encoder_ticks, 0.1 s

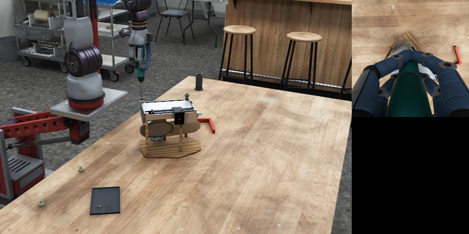R joints 13 -9 126 2 62 -104, 618 -69 339, 2 2 -100, 0 100 2, 0, tips 21 -5 144, 18 7 146, -18 4 145, -18 -7 145. Torso joints 380. Base. Camera 1390 -1491 825, -36 84 -40, 91 41 2
2198,1949,3479,2070,2753,866,0,21,-5,144,18,7,146,-18,4,145,-18,-7,145,380,0,0,2048

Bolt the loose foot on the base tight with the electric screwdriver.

2199,1951,3482,2072,2749,864,0,19,12,134,18,-25,124,-18,-26,124,-18,26,123,380,0,0,2048
